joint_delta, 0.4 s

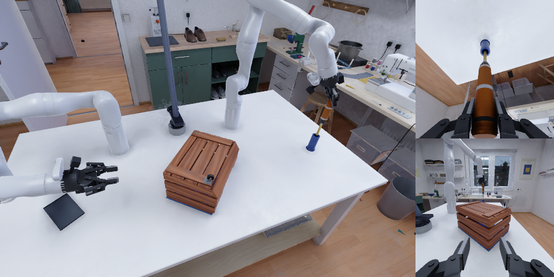R joints -74 74 -60 98 -14 72 121, 422 -340 199, 0 99 -15, 100 0 0, 50. L joints -18 7 18 107 19 44 136, 399 654 308, 18 45 -88, -93 38 0, 31. Camera 1016 -216 807, -71 29 -64, 36 93 3

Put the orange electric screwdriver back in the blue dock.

L495532505562519409468470
